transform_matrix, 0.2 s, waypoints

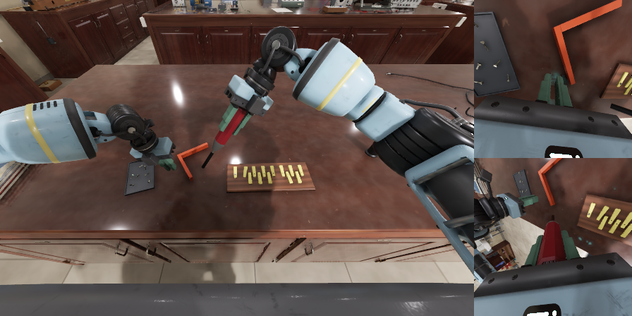R 552 20 221, -22 54 -81, 31 -75 -58, 33. L 543 231 58, 8 -19 -98, -2 -98 19, 10. Base. Head 0 50. Camera 204 0 508, 64 0 -77, 0 -100 0
right matrix: 0.927 0.305 -0.219 0.552 0.376 -0.752 0.542 0.020 0.001 -0.585 -0.811 0.221; gripper: 0.033
left matrix: 0.997 -0.023 0.078 0.543 -0.008 -0.981 -0.193 0.231 0.081 0.191 -0.978 0.058; gripper: 0.010
base: 0.000 0.000 0.000
head: -0.002 0.873

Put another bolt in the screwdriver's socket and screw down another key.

right matrix: 0.926 0.306 -0.219 0.552 0.376 -0.748 0.547 0.020 0.004 -0.589 -0.808 0.223; gripper: 0.000
left matrix: 0.949 0.316 0.018 0.558 0.316 -0.948 -0.035 0.297 0.006 0.039 -0.999 0.056
head: -0.014 0.871
